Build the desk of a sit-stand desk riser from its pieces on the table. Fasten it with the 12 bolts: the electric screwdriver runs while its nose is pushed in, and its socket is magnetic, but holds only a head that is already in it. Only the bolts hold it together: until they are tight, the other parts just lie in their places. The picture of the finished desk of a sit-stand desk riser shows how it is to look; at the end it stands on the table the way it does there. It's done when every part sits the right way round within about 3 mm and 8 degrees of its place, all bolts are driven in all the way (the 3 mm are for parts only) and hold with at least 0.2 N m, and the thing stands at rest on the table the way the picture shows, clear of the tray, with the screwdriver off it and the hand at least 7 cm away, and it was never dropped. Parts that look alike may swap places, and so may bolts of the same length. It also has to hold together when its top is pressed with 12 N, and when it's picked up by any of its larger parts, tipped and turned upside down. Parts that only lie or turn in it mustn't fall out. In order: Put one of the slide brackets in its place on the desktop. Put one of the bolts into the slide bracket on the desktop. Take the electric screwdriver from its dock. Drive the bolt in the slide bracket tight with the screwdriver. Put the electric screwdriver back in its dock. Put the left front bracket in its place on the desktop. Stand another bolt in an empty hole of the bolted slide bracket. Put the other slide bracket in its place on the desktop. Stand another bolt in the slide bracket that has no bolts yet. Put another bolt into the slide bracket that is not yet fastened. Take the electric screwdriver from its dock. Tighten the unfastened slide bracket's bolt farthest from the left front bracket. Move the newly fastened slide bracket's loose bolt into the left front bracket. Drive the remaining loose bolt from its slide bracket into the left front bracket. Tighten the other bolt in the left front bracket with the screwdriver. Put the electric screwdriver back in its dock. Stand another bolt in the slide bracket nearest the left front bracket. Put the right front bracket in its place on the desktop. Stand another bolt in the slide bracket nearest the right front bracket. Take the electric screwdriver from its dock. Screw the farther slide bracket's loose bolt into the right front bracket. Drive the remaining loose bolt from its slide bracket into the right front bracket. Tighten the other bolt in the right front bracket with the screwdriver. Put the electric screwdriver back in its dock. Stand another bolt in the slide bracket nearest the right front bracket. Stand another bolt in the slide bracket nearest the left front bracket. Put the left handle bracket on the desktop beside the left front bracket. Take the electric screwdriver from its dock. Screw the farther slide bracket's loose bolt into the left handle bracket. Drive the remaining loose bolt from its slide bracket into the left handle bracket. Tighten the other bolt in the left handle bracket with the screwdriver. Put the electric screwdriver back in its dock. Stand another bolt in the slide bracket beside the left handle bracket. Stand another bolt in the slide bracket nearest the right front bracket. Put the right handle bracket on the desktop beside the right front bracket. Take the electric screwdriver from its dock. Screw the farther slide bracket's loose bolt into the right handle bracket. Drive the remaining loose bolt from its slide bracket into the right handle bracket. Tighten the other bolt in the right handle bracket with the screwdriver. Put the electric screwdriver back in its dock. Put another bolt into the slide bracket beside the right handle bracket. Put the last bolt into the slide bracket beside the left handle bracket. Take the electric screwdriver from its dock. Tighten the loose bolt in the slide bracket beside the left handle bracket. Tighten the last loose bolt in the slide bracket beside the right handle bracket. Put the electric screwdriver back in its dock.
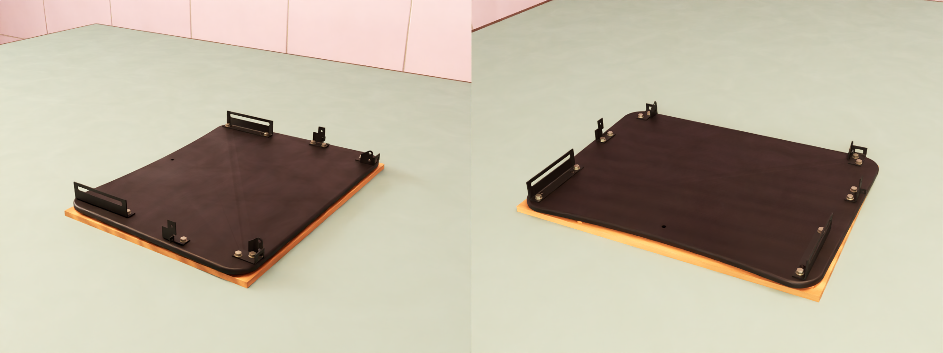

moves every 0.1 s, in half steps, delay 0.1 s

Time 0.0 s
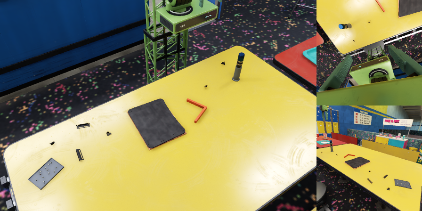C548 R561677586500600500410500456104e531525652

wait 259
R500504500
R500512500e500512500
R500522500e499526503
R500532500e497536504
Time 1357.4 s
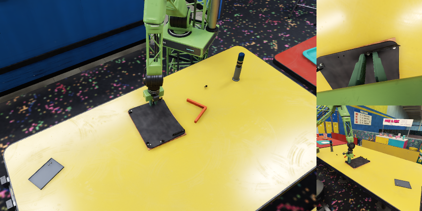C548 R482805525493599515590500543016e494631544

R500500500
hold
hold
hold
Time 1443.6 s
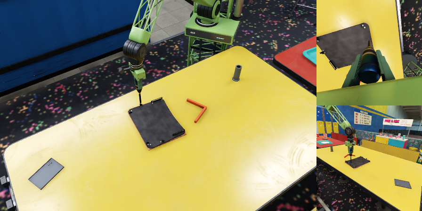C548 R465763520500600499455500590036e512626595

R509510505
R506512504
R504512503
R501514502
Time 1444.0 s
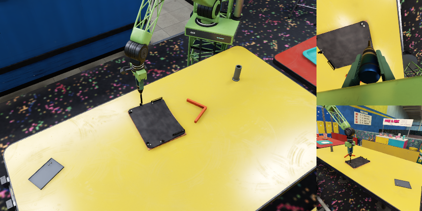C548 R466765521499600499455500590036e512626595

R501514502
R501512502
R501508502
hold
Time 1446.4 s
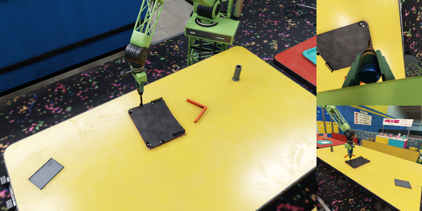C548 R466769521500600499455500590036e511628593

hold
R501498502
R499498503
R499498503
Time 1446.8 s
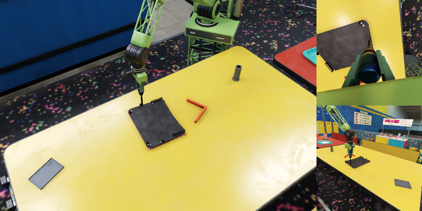C548 R467770521499600499455500590036e512628593

hold
R498500501
hold
R500502500
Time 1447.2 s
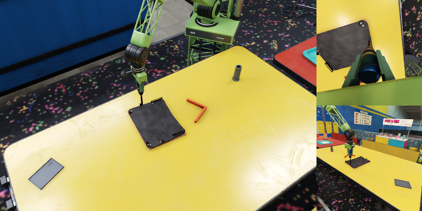C548 R466770522500600499455501590036e511628593

hold
hold
hold
hold
hold
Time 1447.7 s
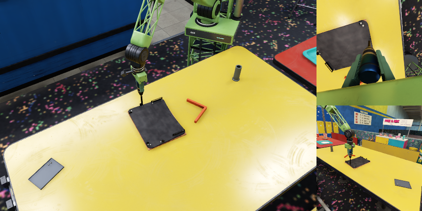C548 R466770522500600499455501590036e511628593

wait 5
R500500500
R502498499
hold
R503498501
hold
R501498502
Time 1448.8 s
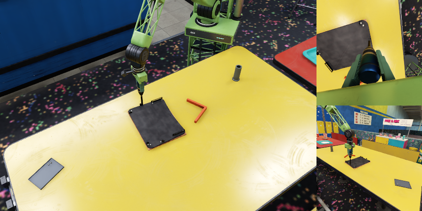C548 R467770522499600499455501590036e512628593

R498500501
R496498500
R495498498
hold
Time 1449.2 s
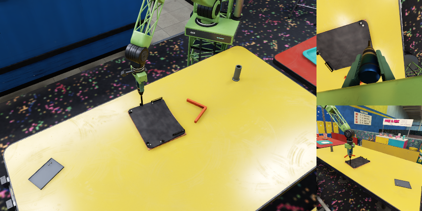C548 R466770522500600499456501590036e511628593

R499498498
R499498498
R501498497
R504498498
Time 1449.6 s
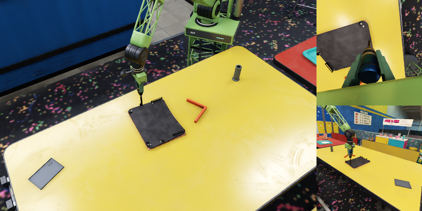C548 R466770521500600499455500590036e511628593

R504496500
R504498500
R503498501
R502500504
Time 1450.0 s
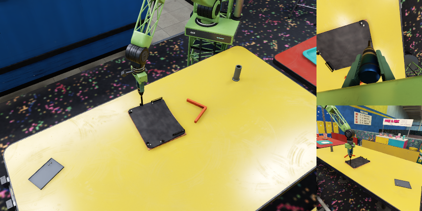C548 R467770521499600499455500590036e512628593

R500498504
R497498504
R496498502
R496498500
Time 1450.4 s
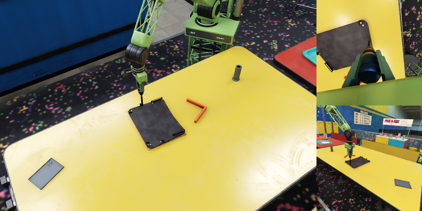C548 R467770522500600499455501590036e512628593

hold
R499500498
hold
R501500497
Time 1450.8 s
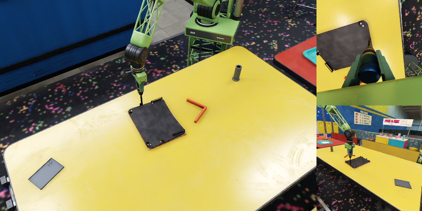C548 R466770522500600499455501590036e511628593

hold
R502500499
hold
R501500502
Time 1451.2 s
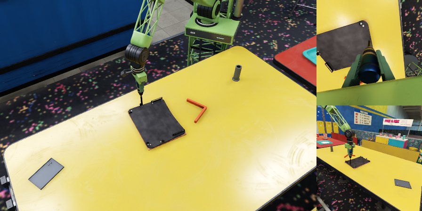C548 R466770522499600499456500590036e511628593

hold
hold
R499500498
hold
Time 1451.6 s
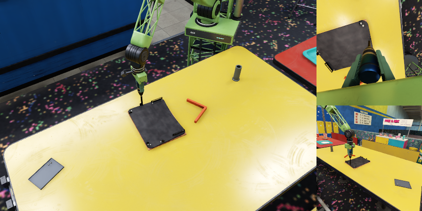C548 R466770522500600499455501590036e511628593

hold
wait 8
R500500500
R498502501
R499502498
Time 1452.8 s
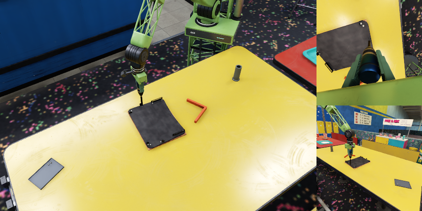C548 R466770521500600499455500590036e511628593

R502500499
hold
R503498501
R501498502
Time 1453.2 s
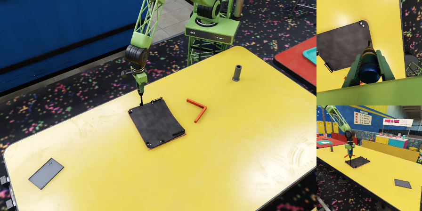C548 R466771521499600499455500590036e511628593

hold
hold
R498500501
hold
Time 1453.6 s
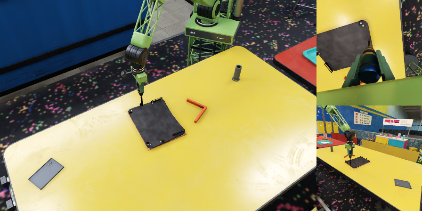C548 R466771522500600499455500590036e511628593

R500500500
hold
hold
hold
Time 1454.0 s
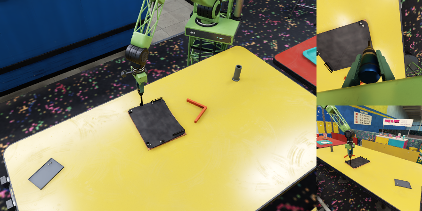C548 R466771522499600499455500590036e511628593

hold
hold
R500502500
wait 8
R500506500
hold
R500506500
R500506500
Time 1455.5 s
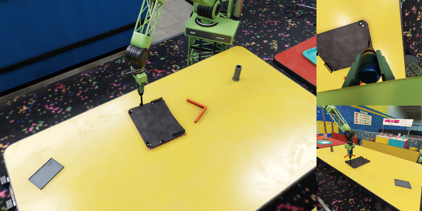C548 R466771522499600499455500590036e511628593

hold
R500506500
hold
hold
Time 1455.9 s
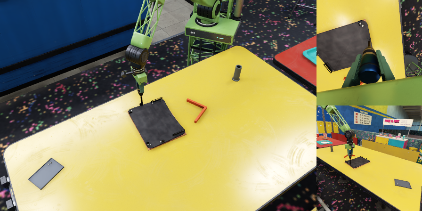C548 R466771522499600500456500590036e511629593

hold
hold
hold
hold
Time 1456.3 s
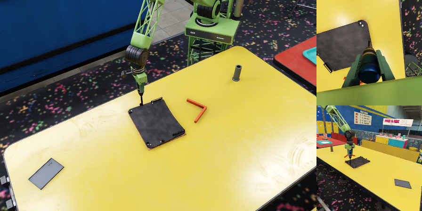C548 R466771522500600500455500590036e511629592

hold
hold
hold
hold
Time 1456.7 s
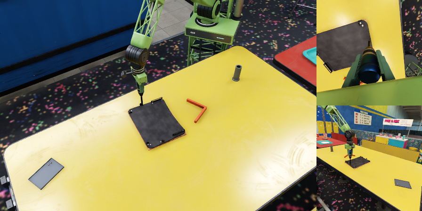C548 R466771522500600500455500590036e511629592

hold
R499504498
R499500498
R501500497
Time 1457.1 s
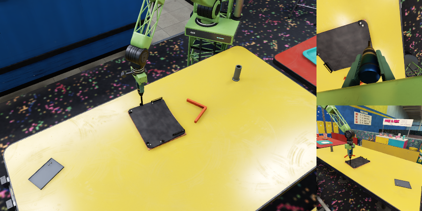C548 R466771522500600500455500590036e511629592

R501500497
hold
R500500500
hold
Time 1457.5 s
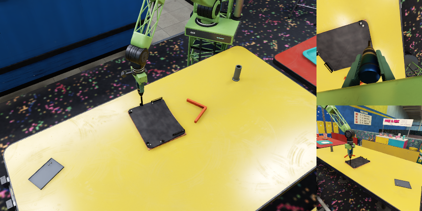C548 R466771522499600500455500590036e511628593

hold
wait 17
R497500499
R497498499
hold
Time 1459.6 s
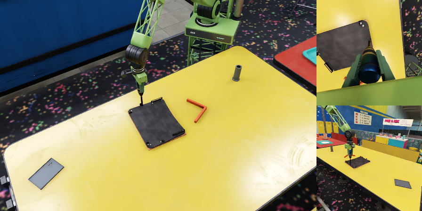C548 R466771522500600499455500590036e511628593

R502496499
R504498498
R504498500
R502498504
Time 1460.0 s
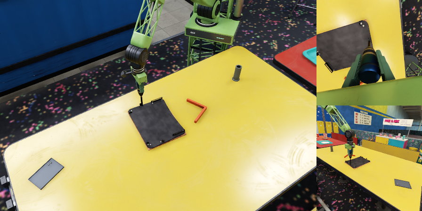C548 R466771521500600499455500590036e511628593

hold
R496498502
hold
R497498499
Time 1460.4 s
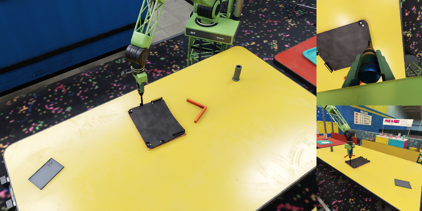C548 R466771522500600499455500590036e511628593

R499498498
R502498499
hold
R503498501
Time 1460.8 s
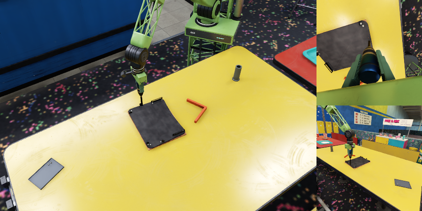C548 R466771522500600499455500590036e511628593

hold
hold
R498498501
hold
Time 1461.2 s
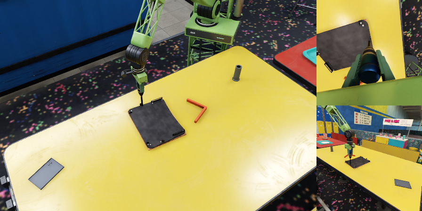C548 R467771522499600499455500590036e511628593

hold
R500500500
hold
R500502500
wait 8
R500504500
R499506498
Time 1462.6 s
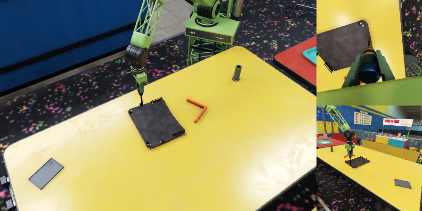C548 R466771522500600499455500590036e511628593

R499508498
hold
R500506500
hold
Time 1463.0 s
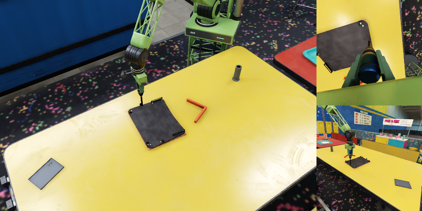C548 R466771522500600500455500590036e511629592

hold
hold
hold
hold
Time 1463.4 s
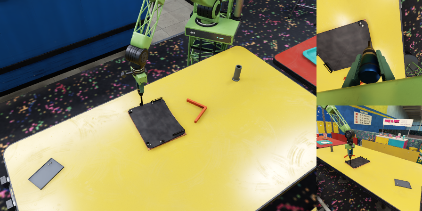C548 R466771522500600500455500590036e511629592

hold
hold
hold
hold
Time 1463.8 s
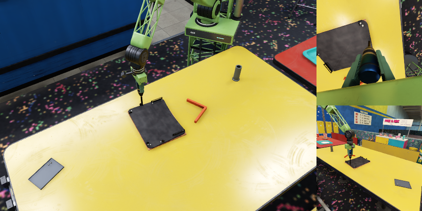C548 R466771522500600500455500590036e511629592

hold
hold
hold
hold
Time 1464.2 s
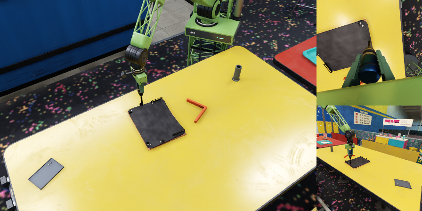C548 R466771522500600500455500590036e511629592

hold
hold
R499504498
R499502498
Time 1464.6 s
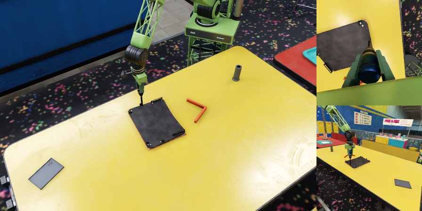C548 R466771522500600500455500590036e511629592

R500500500
R500498500
hold
hold
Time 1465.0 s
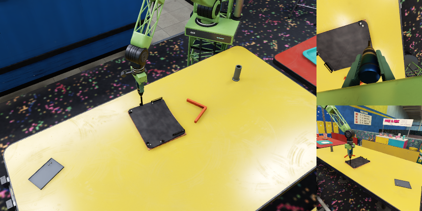C548 R466771522500600500455500590036e511628593

hold
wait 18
R499500498
R499498498
R501498497
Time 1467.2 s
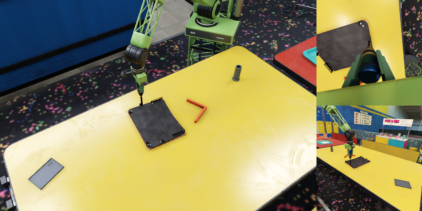C548 R466771522500600499455500590036e511628593

R504498498
R504498500
R504498503
R502498504
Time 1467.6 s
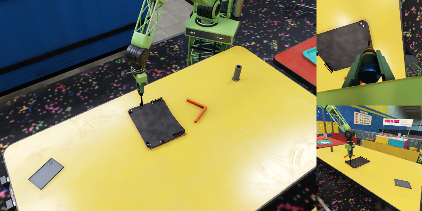C548 R467771521499600499456500590036e511628593

R499498503
R496500500
hold
R496500497
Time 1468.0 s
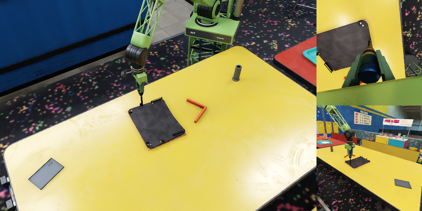C548 R466771522500600499455500590036e511628593

R499500498
R502500499
R503498501
R503498501
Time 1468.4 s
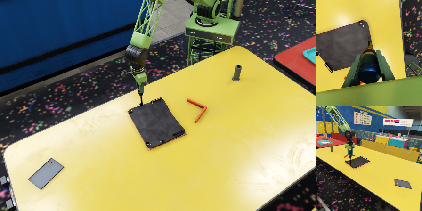C548 R466771522499600499455501590036e511628593

R501498502
hold
hold
R498498501502500499500
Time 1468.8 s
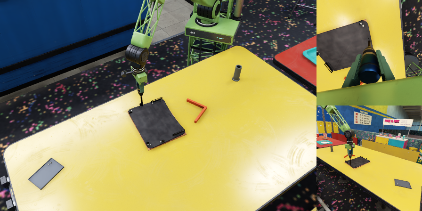C548 R466771522499600499455501590036e511628593

hold
R499498498
hold
hold
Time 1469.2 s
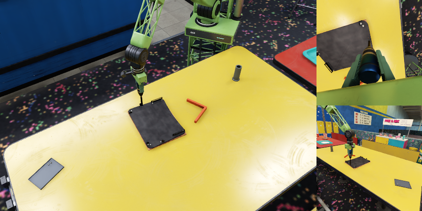C548 R466771521500600499455500590036e511628593

R501498502
hold
R503500501
R502500499
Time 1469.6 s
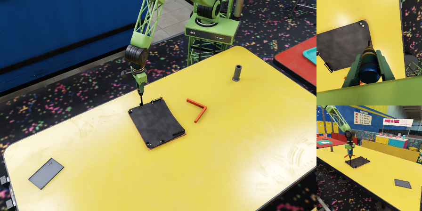C548 R466771522500600499455500590036e511628593

hold
hold
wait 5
R501500502
R501502502
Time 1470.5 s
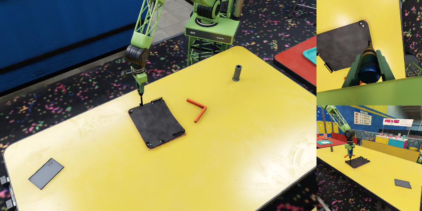C548 R466771521499600499455500590036e511628593

R501506502
hold
R500506500
R500506500
